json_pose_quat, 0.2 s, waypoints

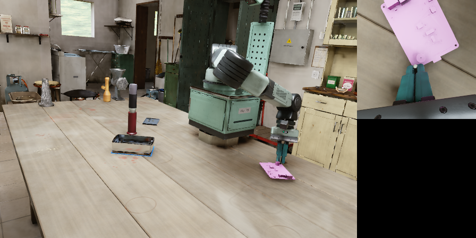R -17 326 24, 22 19 -96, 62 -78 -1, 6. Camera 884 850 420, -58 -77 -27, -81 58 8
{"arm": {"position": [-0.017, 0.326, 0.024], "rotation": [0.052, -0.934, -0.325, -0.138], "gripper": 0.006}}

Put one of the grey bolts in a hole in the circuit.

{"arm": {"position": [-0.017, 0.326, 0.023], "gripper": 0.003}}
